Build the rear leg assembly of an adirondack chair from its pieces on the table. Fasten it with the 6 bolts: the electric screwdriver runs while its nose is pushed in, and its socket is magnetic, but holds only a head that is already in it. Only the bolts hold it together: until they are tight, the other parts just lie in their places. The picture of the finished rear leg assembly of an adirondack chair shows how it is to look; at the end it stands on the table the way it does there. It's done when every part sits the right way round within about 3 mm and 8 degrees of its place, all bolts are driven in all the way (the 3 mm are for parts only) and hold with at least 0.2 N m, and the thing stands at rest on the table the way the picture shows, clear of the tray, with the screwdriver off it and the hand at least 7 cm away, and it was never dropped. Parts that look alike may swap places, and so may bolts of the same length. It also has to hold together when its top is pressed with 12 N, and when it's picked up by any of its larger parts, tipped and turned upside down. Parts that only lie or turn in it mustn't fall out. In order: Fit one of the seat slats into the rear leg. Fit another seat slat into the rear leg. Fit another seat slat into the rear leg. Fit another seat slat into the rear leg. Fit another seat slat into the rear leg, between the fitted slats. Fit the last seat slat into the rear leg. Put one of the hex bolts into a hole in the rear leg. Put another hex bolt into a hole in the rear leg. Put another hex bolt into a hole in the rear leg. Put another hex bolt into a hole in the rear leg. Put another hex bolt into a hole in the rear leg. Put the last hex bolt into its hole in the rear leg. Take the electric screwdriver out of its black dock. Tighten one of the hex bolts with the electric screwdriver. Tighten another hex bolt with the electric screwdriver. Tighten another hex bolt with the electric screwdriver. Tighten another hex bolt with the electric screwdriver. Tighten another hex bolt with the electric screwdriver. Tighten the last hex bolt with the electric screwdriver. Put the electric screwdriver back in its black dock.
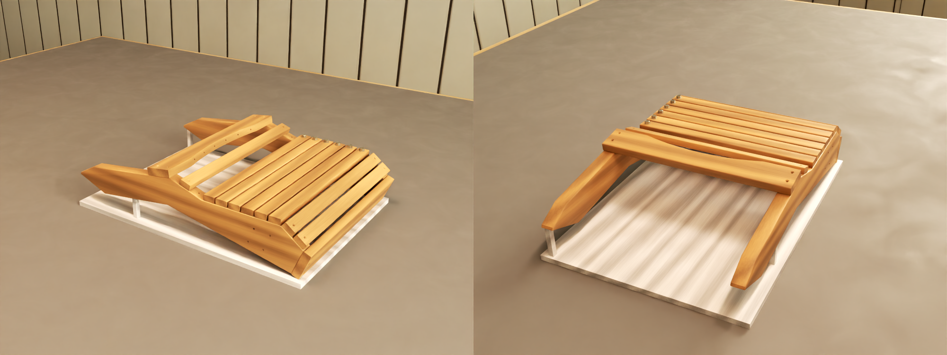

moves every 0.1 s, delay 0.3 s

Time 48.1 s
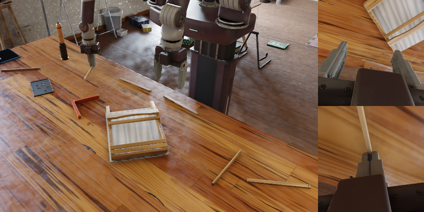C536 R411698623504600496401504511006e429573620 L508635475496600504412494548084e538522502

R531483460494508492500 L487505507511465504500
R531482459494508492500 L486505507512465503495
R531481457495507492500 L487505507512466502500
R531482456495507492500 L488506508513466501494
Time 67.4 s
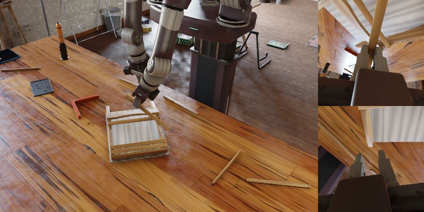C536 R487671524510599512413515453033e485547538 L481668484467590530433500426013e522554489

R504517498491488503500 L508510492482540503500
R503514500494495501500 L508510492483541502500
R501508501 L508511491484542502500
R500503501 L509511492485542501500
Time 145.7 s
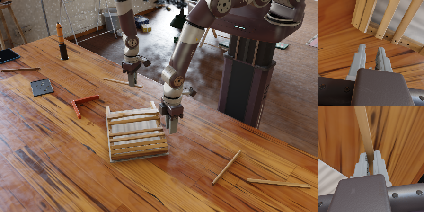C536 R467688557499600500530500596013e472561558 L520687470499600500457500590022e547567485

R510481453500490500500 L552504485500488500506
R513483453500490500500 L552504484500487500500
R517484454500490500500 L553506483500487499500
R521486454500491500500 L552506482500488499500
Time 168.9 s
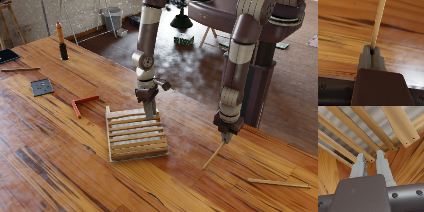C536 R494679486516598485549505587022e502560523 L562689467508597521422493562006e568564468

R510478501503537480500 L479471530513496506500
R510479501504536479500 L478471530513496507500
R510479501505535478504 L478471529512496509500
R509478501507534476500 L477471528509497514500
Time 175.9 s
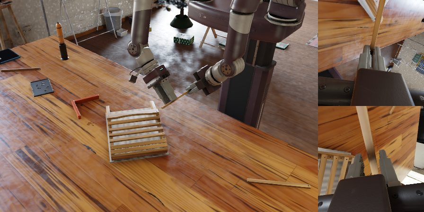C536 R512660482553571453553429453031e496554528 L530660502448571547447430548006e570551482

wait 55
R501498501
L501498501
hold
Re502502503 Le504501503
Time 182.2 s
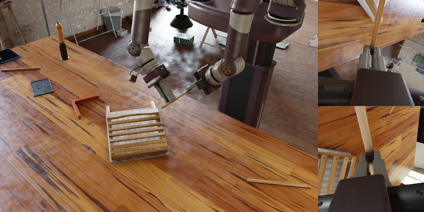C536 R512660482553571453552429453013e497554529 L530660502447571547447430548006e571551484

hold
Re503505504 L501500501e504504503
R500499500 L500499500
hold
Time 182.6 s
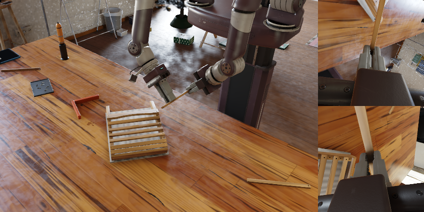C536 R512660482553571453552429453013e498555531 L530660502448571547447430548006e573552486

hold
hold
hold
hold
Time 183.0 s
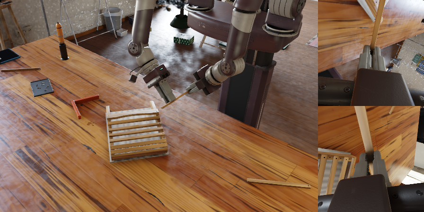C536 R512659482553571453552429453013e499555531 L530660502447571547447430547006e573552486

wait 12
L501499501500500500522
hold
hold
hold
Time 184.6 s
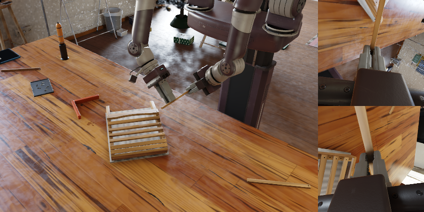C536 R512660482553571453553429453013e499556531 L530660502447571547447430547026e573552486

L501499500
R499494503 L505494497
R497488504499499501500 L511488493
R493483504497494506500 L521490485497502500500
R489483502495488512500 L530497477494505499500
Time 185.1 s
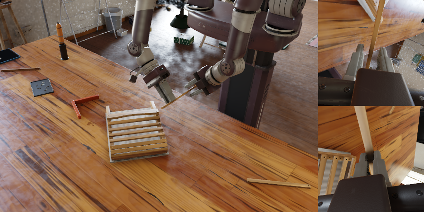C536 R512659482553571453553429453013e499555532 L531659501447571547447430547028e574551486

R489493498493481517500 L535508471490508498500
R491504494492476520500 L538517467488509498500
R492511492491473522500 L538520466488510497500
R493514492492473522500 L538520468487510496500
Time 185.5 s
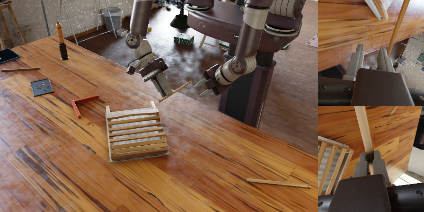C536 R507654482548577457574438473013e500549533 L544659490452576543451436559028e582548481

R493514492493472521500 L538520468487511496500
R494512491493471520500 L538521468487511496500
R494511491494470520500 L537522466487511496500
R494512492495469519500 L535522465488511495504
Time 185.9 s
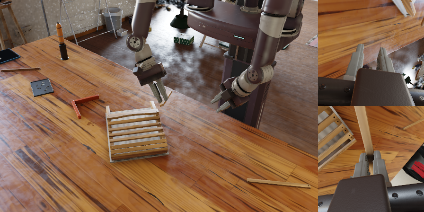C536 R504659479540585465592461509013e503552530 L558667478459584537458447574028e590551473

R494513492496469518500 L536522466488512495500
R494514492497468517500 L537521467488512494497
R494514493498468516500 L539520467489512494500
R493513494499468515500 L539518466489512494500
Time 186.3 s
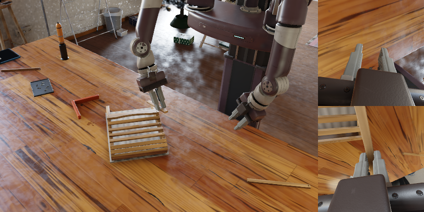C536 R502665474528592474584489553013e507556525 L573676463469591528469463587032e598557467

R492513493500467514500 L539518464489512494500
R492513492501466513500 L539518464490512493500
R492512492502467512500 L538518467490512493500
R491511493503467512500 L538518468490512493500
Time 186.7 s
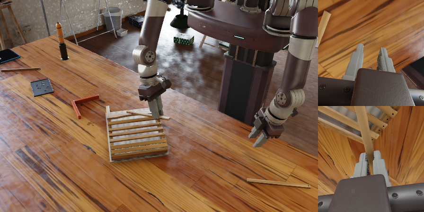C536 R499671471517597484549505587013e510563521 L590684448480596518483479596029e605563461

R493513495504469510500 L537519469491513493500
R495516496504473507500 L536519470491512492504
R497519497503480504500 L532518473492510493500
R499520499502487501500 L526517477494509494500
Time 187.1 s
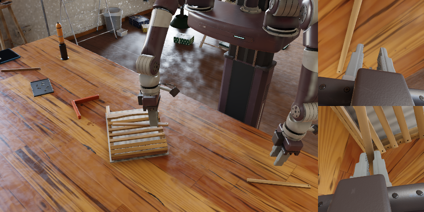C536 R495678467505600496496504600013e513573517 L608693432492599507502493600029e612571457

R500517501501494499500 L517514486496506496497
R500512501 L509512494
R499506501 L503507499
L501502501499500499500
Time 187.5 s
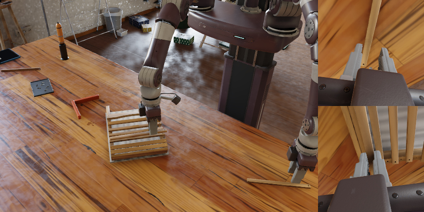C536 R495686466504600500479501598013e514585516 L617701423499600501512499599030e617580455

L500499501
hold
hold
hold
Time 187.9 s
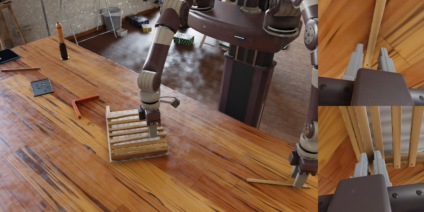C536 R495687466504600500480501598013e514587516 L618702423500600500512500599030e617582455

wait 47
L500503501
L500508501500501500500
L500509502
L501508503
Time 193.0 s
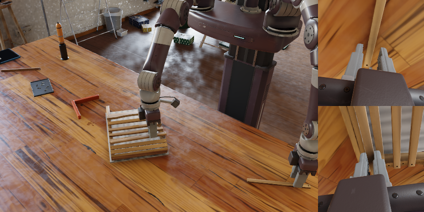C536 R495687466504600500480501598013e514587516 L618703423500600500512500599030e617583455

L501505502
hold
hold
L499498502499500500470
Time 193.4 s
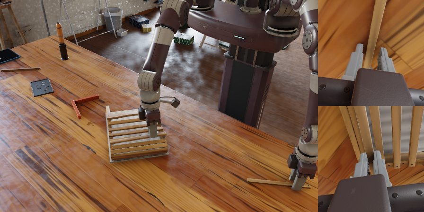C536 R495687466504600500480501598013e514587516 L618707423500600501513499599030e617587455

hold
L500499501
hold
hold
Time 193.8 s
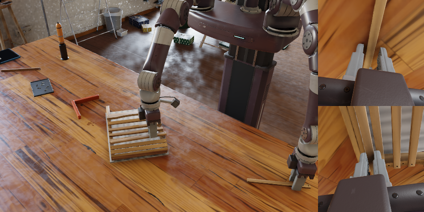C536 R495687466504600500480501598013e514587516 L618706423500600500513500599013e617586455

hold
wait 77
R499502502501500500500
R498505502502500501500
R498506502
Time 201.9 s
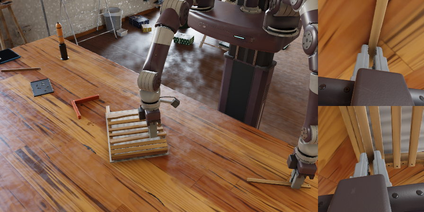C536 R495687466504600500480501598013e514587516 L618706423500600500513500599013e617586455

R500504502500500501500
R501503501
R501502501
hold
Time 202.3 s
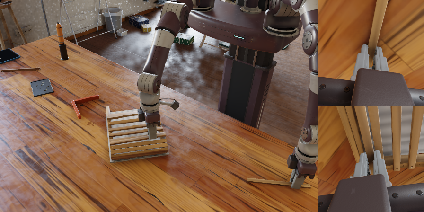C536 R494689466503600502480499598013e514591517 L618706423500600500513500599013e617586455

hold
hold
hold
hold
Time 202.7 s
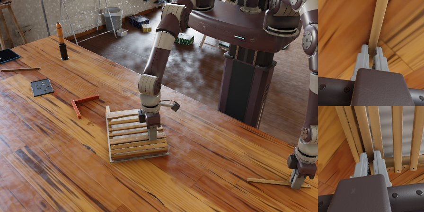C536 R494690466503600502480499598013e515592517 L618706423500600500513500599013e617586455

R500500502
hold
R499499502
hold
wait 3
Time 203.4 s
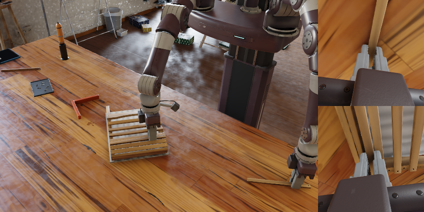C536 R494691466503600502480499598013e514592517 L618706423500600500513500599013e617586455

hold
hold
R500499501500500500515
R500499501500500500504
R500499502
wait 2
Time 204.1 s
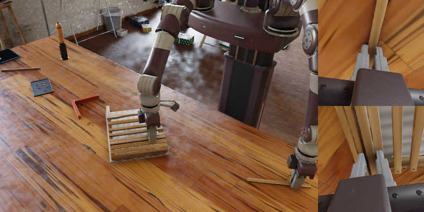C536 R494691466503600502480499598017e514593517 L618706423500600500513500599013e617586455

hold
hold
hold
hold
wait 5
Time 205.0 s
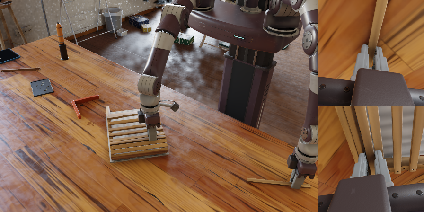C536 R494691466503600502480499598017e514593517 L618706423500600500513500599013e617586455

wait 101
R499492502499500501500 L500492501500499500500
R498483504498500501504 L501482500500498500500
R491479514498500502500 L500469496500494500500
R481481527499501502500 L499460492500489500500
R473487536499501501500 L499453489501486500500
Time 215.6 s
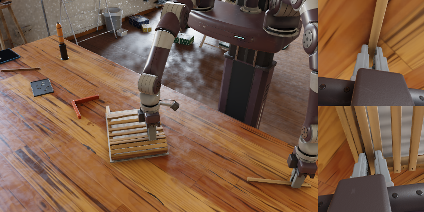C536 R494688466502600500480500598019e514587516 L618703423500600500512500599013e617583455

R467493542 L500450488501485500500
R466498544500501500500 L500454488501485500500
R468499544 L500463489501487499500
R469499544501501500500 L500478492501491497500
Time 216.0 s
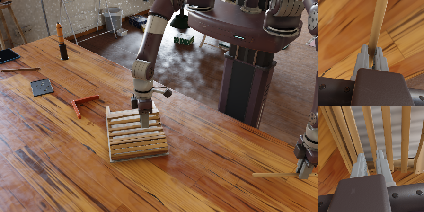C536 R483682480500600498480502598021e506573521 L618685418500600499493501600013e617568456

R469499543501501500505 L500495496501496496500
R469499543 L500503499
R467499543501501500500
R467499543
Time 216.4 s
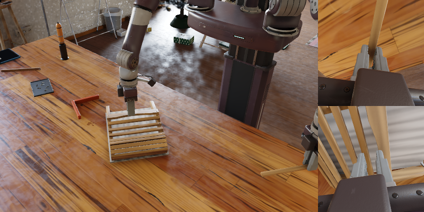C536 R469682498500600498482502598026e495568530 L618675415503600501480500598013e616562456

R467501543500501500500
R467501543500501501500
R467500544501502501500
R468499542
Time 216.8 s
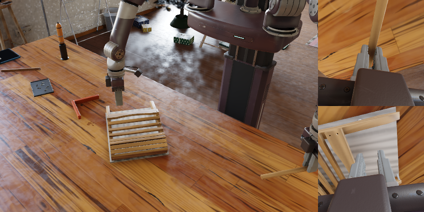C536 R453682518500600498483502599026e485567541 L618676414504600501480500598013e616563456

R468498541500501500505
R468497542500501500500
R468497544
R469499544501501501500
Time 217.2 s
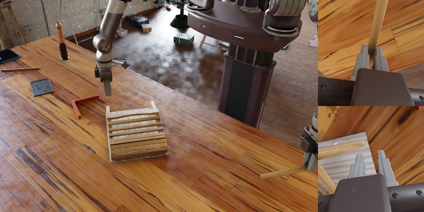C536 R439682536500600498485502599031e477568553 L618676414504600501480500598013e616563456

R470502545
R470507542
R471514538500501500503
R477522527
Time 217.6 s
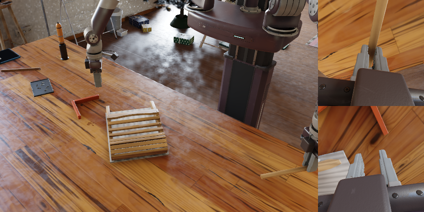C536 R428682553500600499486501599031e471571566 L618676415504600501480500598013e616563456

R486528515
R495526505501501501496
R499520501
R500510500
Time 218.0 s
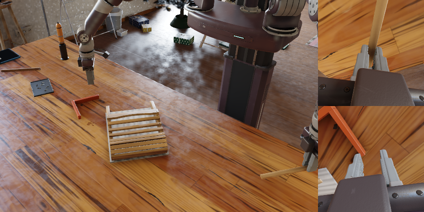C536 R418691564501600498487502599034e468586574 L618676415504600501480500598013e616563456

hold
R501500501
hold
hold
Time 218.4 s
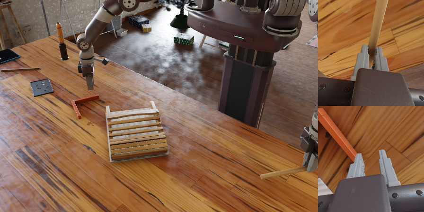C536 R417696565500600499488501599030e468592575 L618676415504600501480500598013e616563456

hold
hold
R501499500
hold
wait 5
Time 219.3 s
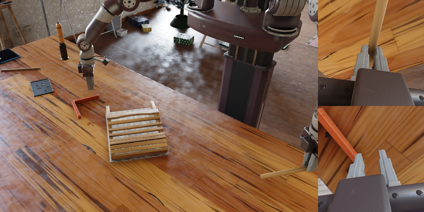C536 R418696565500600499488501599030e468592574 L618676415504600501480500598013e616563456

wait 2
B501496500
B503489500
B506481500
B509474500
B511466500
B512459500
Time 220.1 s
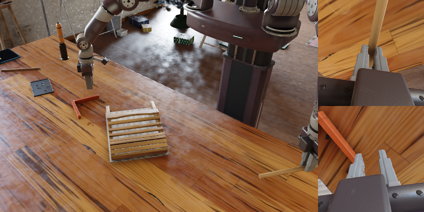C536 R413696567499600499488500599030e464592576 L613676417504600501480500598013e612563458

B514453500
B516448499
B518443499
B519439500
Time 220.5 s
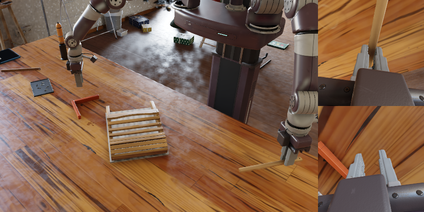C536 R398696574500600499488501599030e448592584 L598676424504600501480500598013e595563465

B520435500
B521433499
B522431499
B522431500
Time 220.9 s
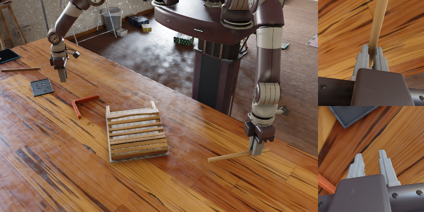C536 R373696585500600499488501599030e424592595 L573676435504600501480500598013e571563476

B521433500
B521433500
B520435499
B519439499
